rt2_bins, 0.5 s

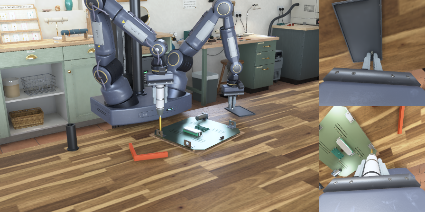R 316 -80 172, 1 -1 -100, -32 -95 0, 35. L 202 444 16, -7 3 -100, -38 -92 0, 8. Base. Camera 1546 -836 614, -81 50 -31, 53 85 -2

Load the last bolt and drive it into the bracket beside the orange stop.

0 128 128 128 128 128 128 255 128 128 129 128 128 128 255 128 128 128
